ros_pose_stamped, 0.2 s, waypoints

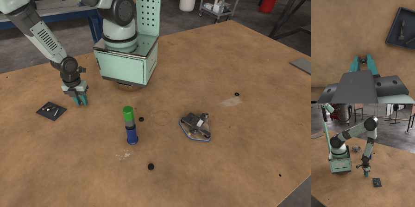R 243 -162 15, 1 0 -100, 28 -96 0, 25. Camera 656 319 605, -65 -16 -75, -27 96 3
pose: {position: {x: 0.2429, y: -0.1618, z: 0.0153}, orientation: {x: 0.990, y: 0.139, z: 0.006, w: 0.001}}
gripper: {position: 0.0246}

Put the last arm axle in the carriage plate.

pose: {position: {x: 0.2444, y: -0.1616, z: 0.0183}, orientation: {x: 0.990, y: 0.143, z: 0.006, w: 0.001}}
gripper: {position: 0.0000}
